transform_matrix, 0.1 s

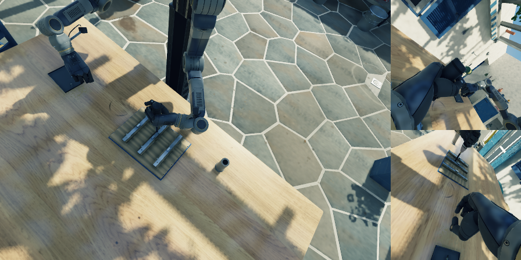R 433 -116 94, 0 0 -100, 14 99 0, 2, tips 18 35 107, 19 59 108, 6 44 74, -10 40 66, -21 39 60. L 375 213 207, -9 -99 7, -99 8 -13, 0, tips 36 -63 103, 19 -35 72, 5 -33 71, -9 -29 67, -21 -28 66. Base. Camera 662 555 907, -42 -16 -89, -63 76 17
right matrix: -0.990 0.140 0.000 0.433 0.140 0.990 0.003 -0.116 0.001 0.003 -1.000 0.094; gripper: 0.002; thumb: 0.018 0.035 0.107; index: 0.019 0.059 0.108; middle: 0.006 0.044 0.074; ring: -0.010 0.040 0.066; little: -0.021 0.039 0.060
left matrix: -0.127 -0.988 -0.089 0.375 0.083 0.079 -0.993 0.213 0.988 -0.134 0.072 0.207; gripper: 0.000; thumb: 0.036 -0.063 0.103; index: 0.019 -0.035 0.072; middle: 0.005 -0.033 0.071; ring: -0.009 -0.029 0.067; little: -0.021 -0.028 0.066
base: 0.000 0.000 0.000

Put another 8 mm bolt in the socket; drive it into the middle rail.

right gripper: 0.001; thumb: 0.017 0.035 0.107; index: 0.019 0.059 0.107; middle: 0.006 0.044 0.075; ring: -0.010 0.041 0.066; little: -0.021 0.039 0.059
left matrix: -0.128 -0.988 -0.089 0.375 0.074 0.080 -0.994 0.215 0.989 -0.134 0.063 0.213; thumb: 0.034 -0.066 0.101; index: 0.021 -0.044 0.057; middle: 0.005 -0.043 0.057; ring: -0.010 -0.041 0.052; little: -0.021 -0.040 0.045
